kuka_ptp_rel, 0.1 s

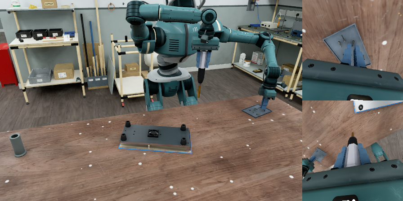R joints 124 20 -104 93 -59 87 88, 429 -45 330, 0 0 -100, -35 -94 0, 29. L joints 77 73 -100 101 -98 68 96, 410 395 32, 0 0 -100, 91 -41 0, 8. Torso joints 365. Base. Camera 1293 -551 656, -85 26 -47, 29 96 1

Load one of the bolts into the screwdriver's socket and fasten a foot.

R: GRIP(0.2)
L: GRIP(9.2)
